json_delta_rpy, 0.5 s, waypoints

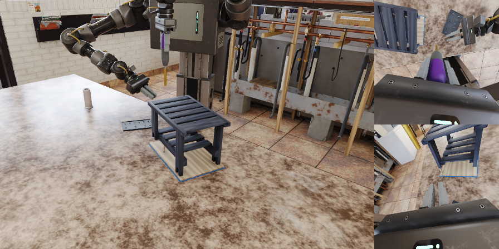R 359 -54 157, 15 89 -44, 95 -25 -18, 10. L 371 16 389, 0 -1 -100, -71 -71 0, 33. Base. Camera 1478 517 624, -85 -30 -44, -35 94 3

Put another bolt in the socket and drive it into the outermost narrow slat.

{"right": {"position": {"x": -4.6, "y": -58.5, "z": -58.0}, "rotation": {"roll": -39.7, "pitch": 14.7, "yaw": -20.9}}, "left": {"position": {"x": 35.0, "y": 94.3, "z": 13.4}, "grip": 0.00}}
